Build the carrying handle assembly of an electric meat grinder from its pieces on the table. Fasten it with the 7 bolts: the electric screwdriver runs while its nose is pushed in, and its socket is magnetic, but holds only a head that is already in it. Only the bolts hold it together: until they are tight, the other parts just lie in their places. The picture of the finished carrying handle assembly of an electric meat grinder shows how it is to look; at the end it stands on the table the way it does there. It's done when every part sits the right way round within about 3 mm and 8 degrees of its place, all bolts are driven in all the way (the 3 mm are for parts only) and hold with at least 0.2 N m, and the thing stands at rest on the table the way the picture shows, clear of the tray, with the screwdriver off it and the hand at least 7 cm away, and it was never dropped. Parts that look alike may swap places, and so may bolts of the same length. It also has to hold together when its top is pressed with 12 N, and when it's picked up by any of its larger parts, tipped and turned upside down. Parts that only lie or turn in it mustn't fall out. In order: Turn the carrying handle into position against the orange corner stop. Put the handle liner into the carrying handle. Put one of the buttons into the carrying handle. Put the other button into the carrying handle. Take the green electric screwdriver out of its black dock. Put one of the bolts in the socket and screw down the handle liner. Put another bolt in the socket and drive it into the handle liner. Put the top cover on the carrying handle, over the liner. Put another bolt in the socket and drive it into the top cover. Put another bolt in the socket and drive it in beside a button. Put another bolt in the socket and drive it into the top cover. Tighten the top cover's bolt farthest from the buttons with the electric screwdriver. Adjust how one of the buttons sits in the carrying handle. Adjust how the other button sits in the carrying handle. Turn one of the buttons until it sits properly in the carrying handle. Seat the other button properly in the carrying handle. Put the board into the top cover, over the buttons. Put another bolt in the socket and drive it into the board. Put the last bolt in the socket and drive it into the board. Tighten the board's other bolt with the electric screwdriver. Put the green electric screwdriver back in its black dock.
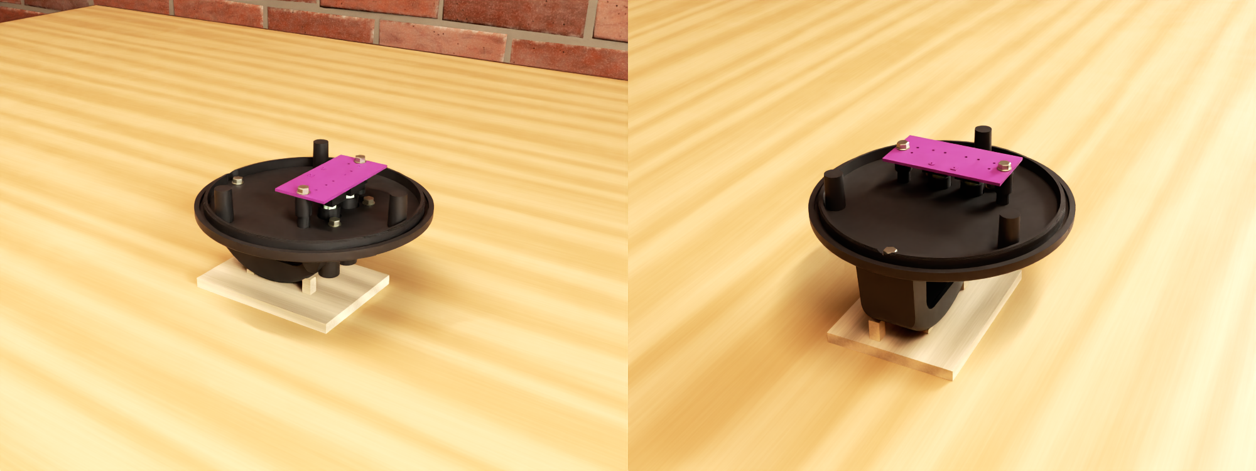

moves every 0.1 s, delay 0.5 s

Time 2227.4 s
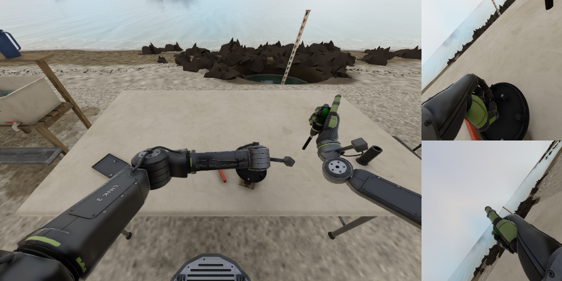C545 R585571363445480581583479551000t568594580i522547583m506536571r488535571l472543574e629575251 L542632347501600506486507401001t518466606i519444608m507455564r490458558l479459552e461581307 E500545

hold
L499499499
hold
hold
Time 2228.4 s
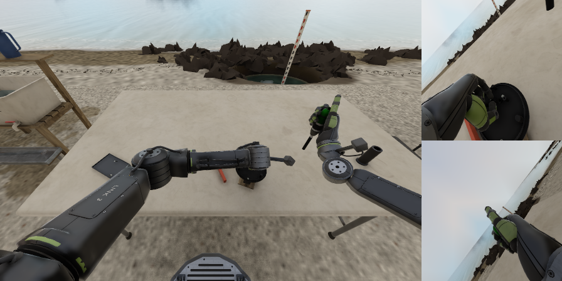C545 R585571363445480581583479551000t568594580i522547583m506536571r488535571l472543574e629575251 L542631347501600507486507401001t518466606i519444608m507455564r490458558l479459552e461581307 E500545

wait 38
L499499499500502500500
L499499499500503500500
L499499499500503500500
hold
L499498499501501499500
hold
L499499499500500500500
hold
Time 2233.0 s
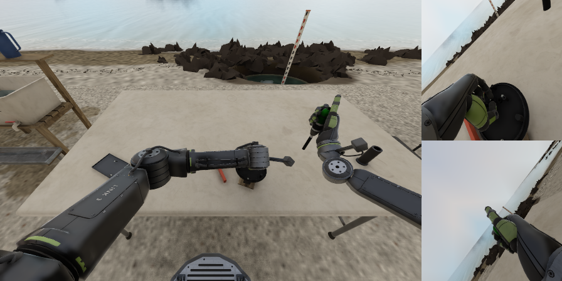C545 R585571363445480581583479551000t568594580i522547583m506536571r488535571l472543574e629575251 L542632347501600506483506402001t518466606i519444608m507455564r490458558l479459552e460581307 E500545

hold
hold
hold
hold
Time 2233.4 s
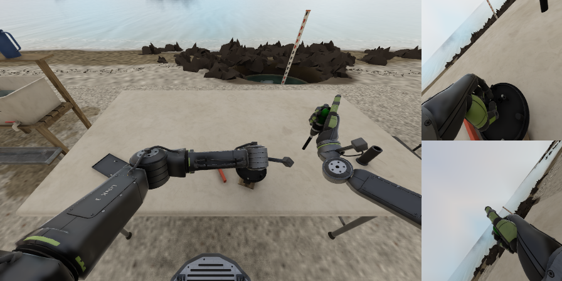C545 R585571363445480581583479551000t568594580i522547583m506536571r488535571l472543574e629575251 L542631347501600507482507402001t518466606i519444608m507455564r490458558l479459552e460581307 E500545

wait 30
L499499499
L499500499
L499501499
L499501499
L499501499
hold
hold
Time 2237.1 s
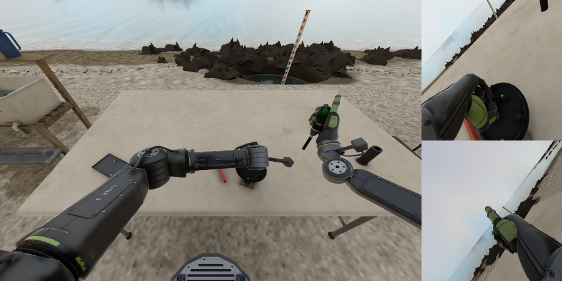C545 R585571363445480581583479551000t568594580i522547583m506536571r488535571l472543574e629575251 L542632347501600507482507402001t518466606i519444608m507455564r490458558l479459552e460581307 E500545

L499499499
hold
hold
hold
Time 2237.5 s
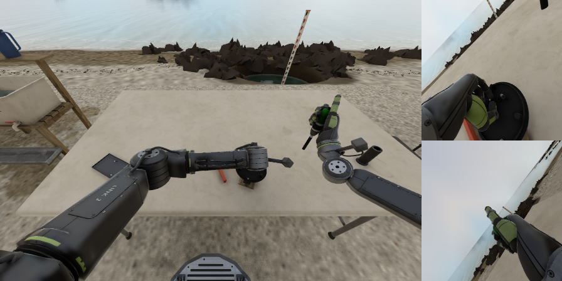C545 R585571363445480581583479551000t568594580i522547583m506536571r488535571l472543574e629575251 L542633347501600507482507402001t518466606i519444608m507455564r490458558l479459552e460582307 E500545

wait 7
L499499499
hold
hold
L499500499
hold
hold
hold
hold
hold
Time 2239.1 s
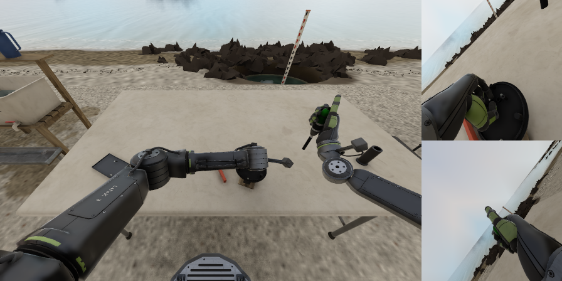C545 R585571363445480581583479551000t568594580i522547583m506536571r488535571l472543574e629575251 L542633347501600507482507402001t518466606i519444608m507455564r490458558l479459552e460582307 E500545

hold
hold
hold
hold
hold
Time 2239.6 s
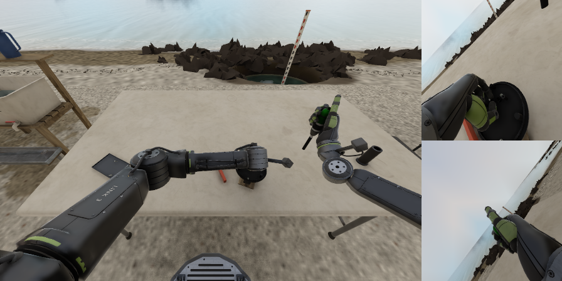C545 R585571363445480581583479551000t568594580i522547583m506536571r488535571l472543574e629575251 L542633347501600507482507402001t518466606i519444608m507455564r490458558l479459552e460582307 E500545

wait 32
Lt500498499i500503498
Lt500499500i500501500
Lt500501500i500499500
Lt500504501i500497500
Lt500504500i500496500
Lt500501500i499495500m500501503r500500502l500500502
Lm500500506l500500503
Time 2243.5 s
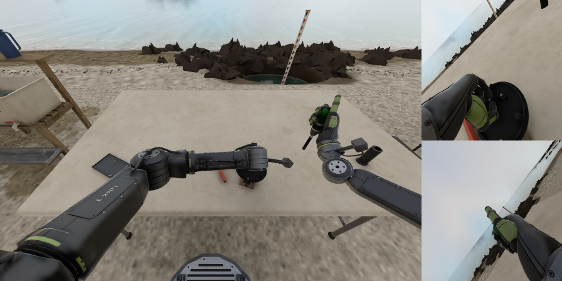C545 R585571363445480581583479551000t568594580i522547583m506536571r488535571l472543574e629575251 L542633347501600507482507402001t517466606i519444608m507455564r490458558l479459552e460582307 E500545

Lm500500506r500502506l500501503
Lm500500506r500501505l500500503
Lm500500502r500501505l500500502
Li500500499m500500502r500500502l500500502
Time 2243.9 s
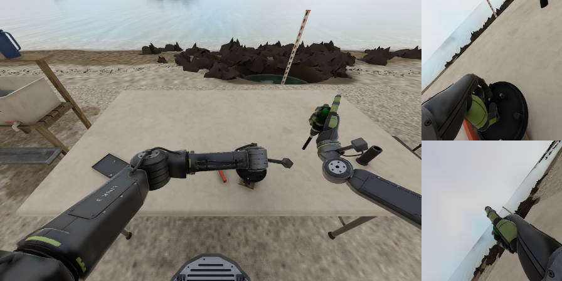C545 R585571363445480581583479551000t568594580i522547583m506536571r488535571l472543574e629575251 L542633347501600507482507402006t517469607i518440608m507456565r490458558l479459553e460582306 E500545

Lm500500502r500500502
hold
Ll501501502
hold
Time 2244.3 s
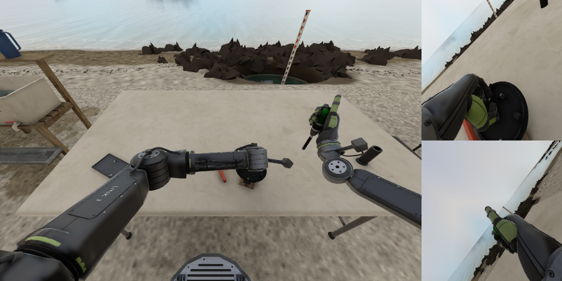C545 R585571363445480581583479551000t568594580i522547583m506536571r488535571l472543574e629575251 L542633347501600507482507402006t517468606i518438608m507456572r490459564l478459557e460582307 E500545

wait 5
L499497499
L498494499
L498491499
L499490499
L499490499
L499491499
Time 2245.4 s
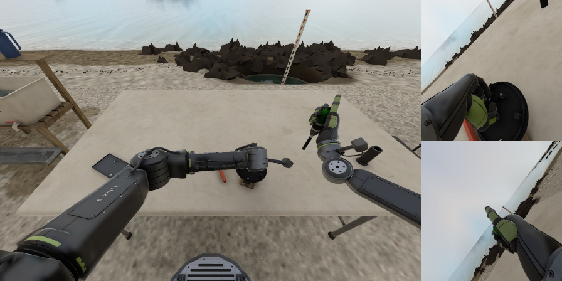C545 R585571363445480581583479551000t568594580i522547583m506536571r488535571l472543574e629575251 L542633347501600507482507402006t517468606i518438608m507456574r490460566l479461559e460582307 E500545

L499493499
hold
hold
hold
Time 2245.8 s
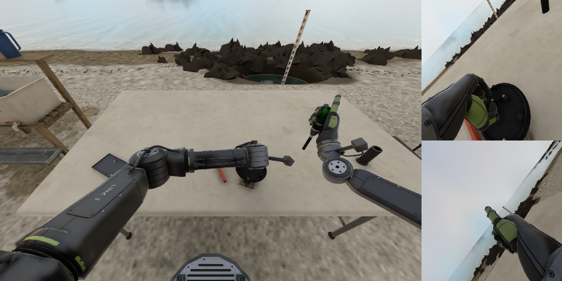C545 R585571363445480581583479551000t568594580i522547583m506536571r488535571l472543574e629575251 L542629347501600507482507402006t517468606i518438608m507456574r490460566l479461559e460581307 E500545

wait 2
L500499499500502500500
L501499498500508500500
L501499498500514500500e490495504
L502499498500522500500
L502499498500527500500
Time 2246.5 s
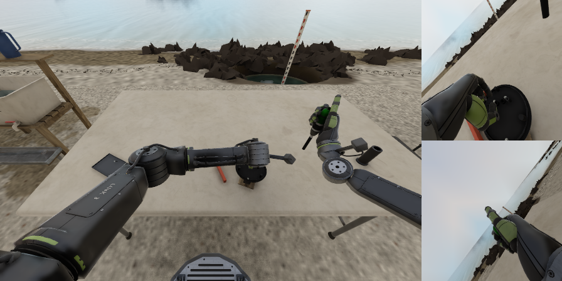C545 R585571363445480581583479551000t568594580i522547583m506536571r488535571l472543574e629575251 L542628347501600507482507402006t517468606i518438608m507456574r490460566l479461559e460580307 E500545

L503499497500528499500
L503498497500528499500
L503498497500529499500e490491503
L504499498500529499500
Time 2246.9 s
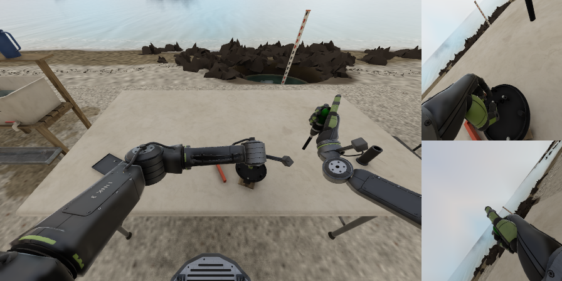C545 R585571363445480581583479551000t568594580i522547583m506536571r488535571l472543574e629575251 L543628347502600506462507408006t517468606i518438608m507456574r490460566l479461559e455578309 E500545

L504499498500528500500
L503500497500526500500
L502500498500521499500
L501502498500514499500
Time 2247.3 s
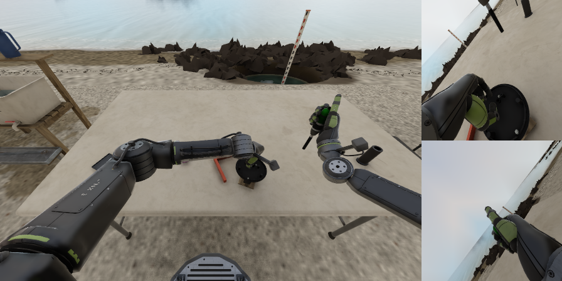C545 R585571363445480581583479551000t568594580i522547583m506536571r488535571l472543574e629575251 L545628345505600505427507432006t517468606i518438608m507456574r490460566l479461560e449576310 E500545

L500505498
L499506498500502500500
L499505499
L499503499
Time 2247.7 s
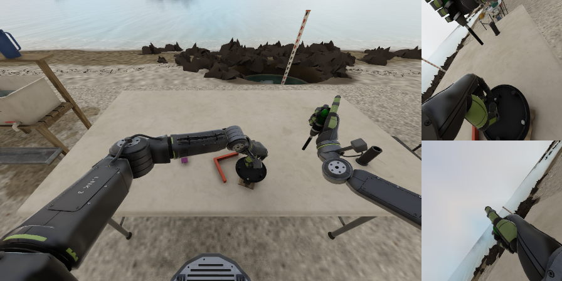C545 R585572363445480581583479551000t568594580i522547583m506536571r488535571l472543574e629575251 L547629345506600502407507463006t517468606i518438608m507456574r490460566l479461560e449575310 E500545

hold
hold
hold
hold
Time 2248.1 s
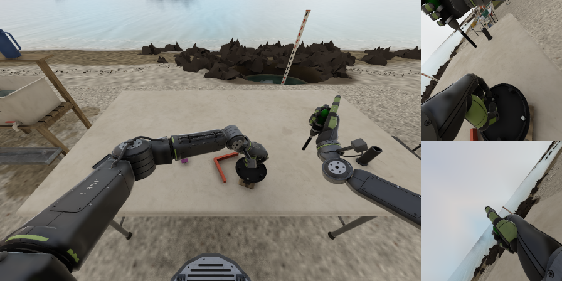C545 R585572363445480581583479551000t568594580i522547583m506536571r488535571l472543574e629575251 L547632345507600502405507469006t517468606i518438608m507456574r490460566l479461560e450577310 E500545

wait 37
L498499499
hold
L497499499
L497500499
hold
L499500499
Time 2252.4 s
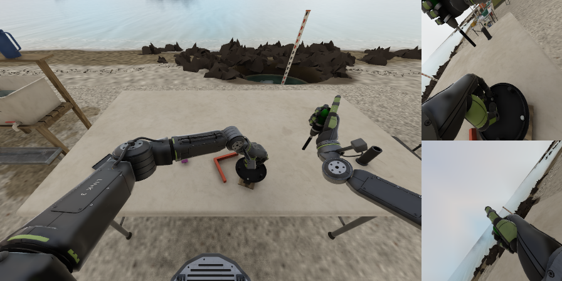C545 R585572363445480581583479551000t568594580i522547583m506536571r488535571l472543574e629575251 L547632345507600502405507468006t517468606i518438608m507456574r490460566l479461560e450577310 E500545

L499500499
L499501499
L499501499
hold
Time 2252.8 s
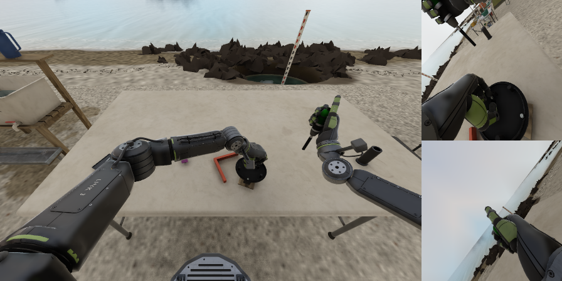C545 R585572363445480581583479551000t568594580i522547583m506536571r488535571l472543574e629575251 L546633345507600502405507469006t517468606i518438608m507456574r490460566l479461560e450577310 E500545

L500499498
hold
hold
L499499499
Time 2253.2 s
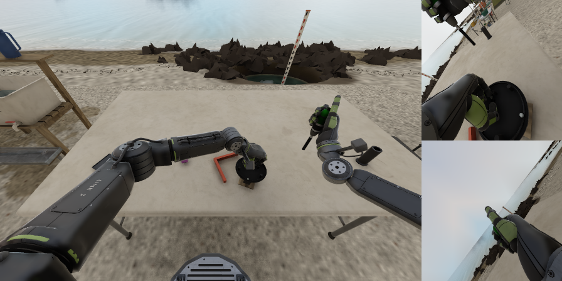C545 R585572363445480581583479551000t568594580i522547583m506536571r488535571l472543574e629575251 L546633345507600502405507468006t517468606i518438608m507456574r490460566l479461560e450578310 E500545

hold
hold
hold
hold
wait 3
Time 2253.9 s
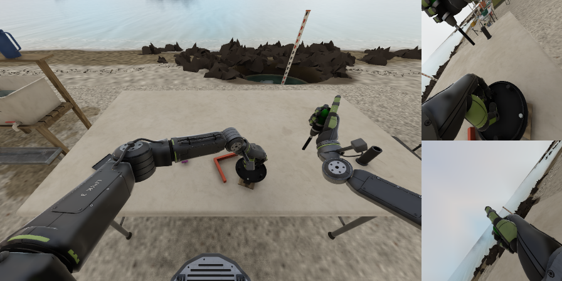C545 R585572363445480581583479551000t568594580i522547583m506536571r488535571l472543574e629575251 L546634345507600502405507468006t517468606i518438608m507456574r490460566l479461560e450578310 E500545

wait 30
Lt500495500i500505500
hold
Li501505500
Lt501500500i501505500
Lt500502499i500501499
Lt500499498i500503498m500500498r500500498l500500499
Lt500498498m500500497r500500497l500500497
Lt500497499i500504499m500500497
Li501504499m500500497r500500497l501500497
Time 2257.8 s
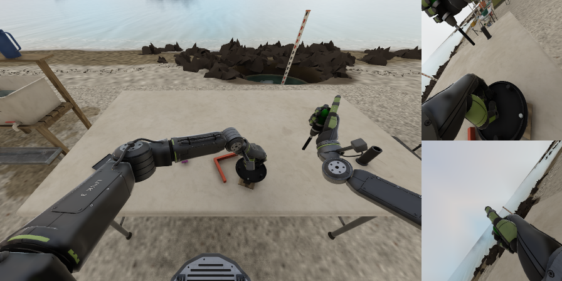C545 R585572363445480581583478551000t568594580i522547583m506536571r488535571l472543574e629575251 L546634345507600502405507468000t518465607i519443608m507456574r490460566l479461560e450578310 E500545

Lt501496498m500500497r500500497
Li501504498m500500497l500500498
Lm500500497r500500497l500500498
Lm500500497l500499498
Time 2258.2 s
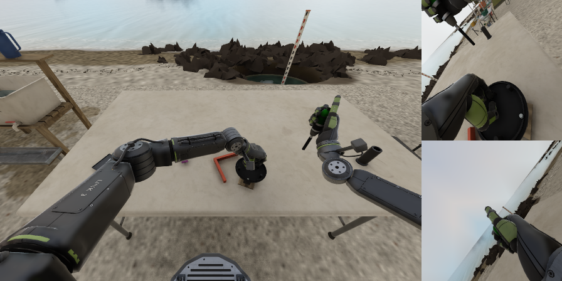C545 R585572363445480581583479551000t568594580i522547583m506536571r488535571l472543574e629575251 L546634345507600502405507468001t517466606i519444608m507456571r490460564l479461557e450578309 E500545

Lm500500497r500499498l500499498
Lm500499498
Lr500499499l500499499
Lr500499499
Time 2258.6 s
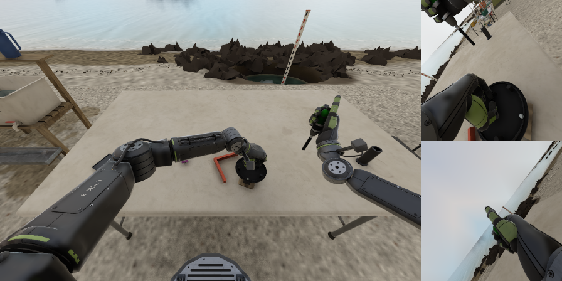C545 R585572363445480581583479551000t568594580i522547583m506536571r488535571l472543574e629575251 L546634345507600502405507468001t518466606i519444608m507456568r490460560l479461555e450578310 E500545

hold
L499498499
L499497499t500496499
L499496499
L499496499
L499496499
L499496499t501496498
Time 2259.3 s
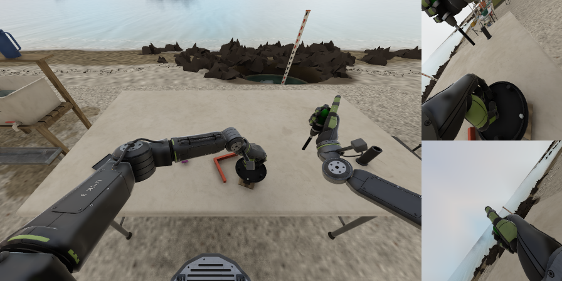C545 R585572363445480581583479551000t568594580i522547583m506536571r488535571l472543574e629575251 L546634345507600502405507468001t518465606i519444608m507455565r490458558l479459552e450578310 E500545

L499496499
hold
hold
L499498499
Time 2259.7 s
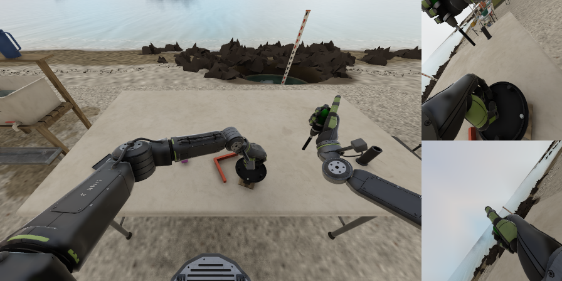C545 R585572363445480581583479551000t568594580i522547583m506536571r488535571l472543574e629575251 L546633345507600502405507468001t517465607i519444608m507455565r490458558l479459552e450577310 E500545

hold
hold
hold
hold
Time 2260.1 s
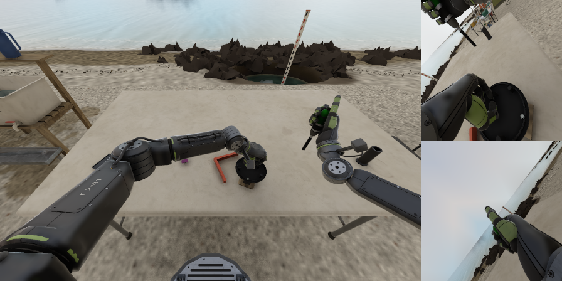C545 R585572363445480581583479551000t568594580i522547583m506536571r488535571l472543574e629575251 L546632345507600502405507468001t518465607i519444608m507455565r490458558l479459552e450577310 E500545

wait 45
L500499499
hold
hold
hold
hold
hold
hold
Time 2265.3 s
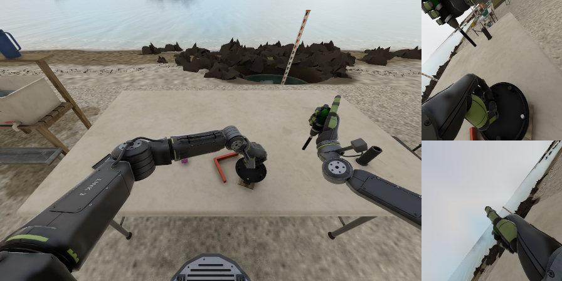C545 R585572363445480581583479551000t568594580i522547583m506536571r488535571l472543574e629575251 L546632345507600502405507468001t518465607i519444608m507455565r490458558l479459552e450577310 E500545

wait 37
L499498499500499500500
L499498499500498500500t501497499
L499498499500497500500
L500499499500497500500
L500499499501497500500
L499499499501497500500
hold
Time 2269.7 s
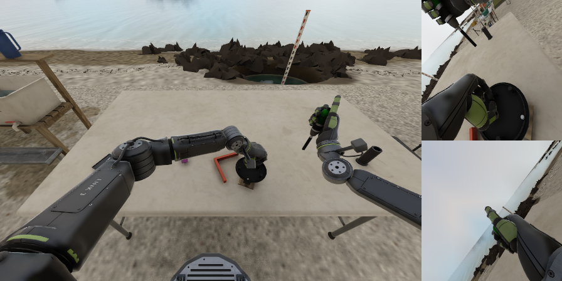C545 R585572363445480581583479551000t568594580i522547583m506536571r488535571l472543574e629575251 L546632345507600502406507467001t518465607i519444608m507455565r490458558l479459552e450577310 E500545

L499499499500498500500
L499499499500497500500
L499498499500497500500
L499498499500498500500
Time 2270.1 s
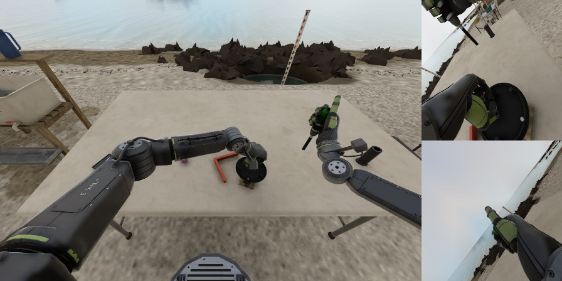C545 R585572363445480581583479551000t568594580i522547583m506536571r488535571l472543574e629575251 L547632345506600503407507463001t518466607i519444608m507455565r490458558l479459552e450577310 E500545

hold
Lt500495498i500505497
hold
hold
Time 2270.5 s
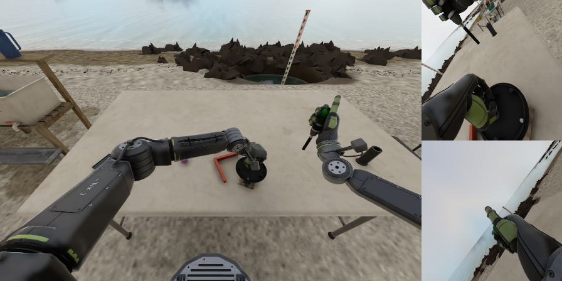C545 R585572363445480581583479551000t568594580i522547583m506536571r488535571l472543574e629575251 L546632345506600503409507459001t518466607i519444608m507455565r490458558l479459552e450577310 E500545

hold
hold
hold
hold
